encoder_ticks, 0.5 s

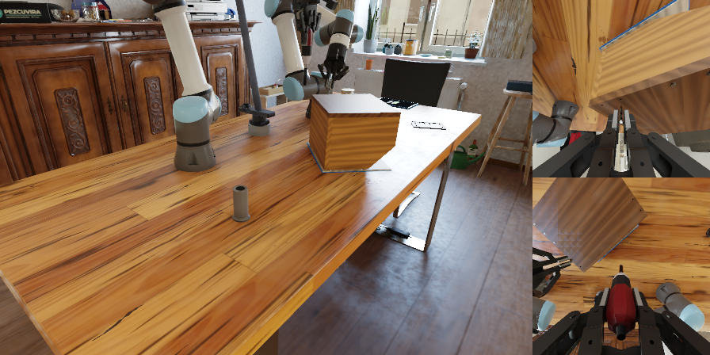R joints 33 -14 91 77 90 30, 304 -103 422, 0 0 -100, 6 -100 0, 31. L joints 19 -28 136 129 62 129, 301 75 250, 14 -54 -83, 97 25 0, 6. Camera 989 -1130 489, -58 69 -43, 76 64 1
2423,1888,3086,2924,3074,2385,31,2267,1732,3598,3512,2755,3514,6

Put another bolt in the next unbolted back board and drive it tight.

2423,1888,3084,2922,3073,2385,20,2256,1721,3613,3510,2751,3502,0
